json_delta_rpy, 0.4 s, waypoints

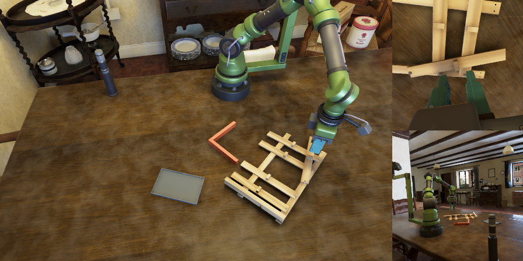R 421 167 853, -4 3 -100, -85 52 5, 26. Camera 884 -242 1508, -66 6 -74, 14 99 -4

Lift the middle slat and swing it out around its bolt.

{"arm": {"position": {"x": 0.0, "y": 0.2, "z": 14.8}, "rotation": {"roll": 0.0, "pitch": 0.1, "yaw": 0.0}}}
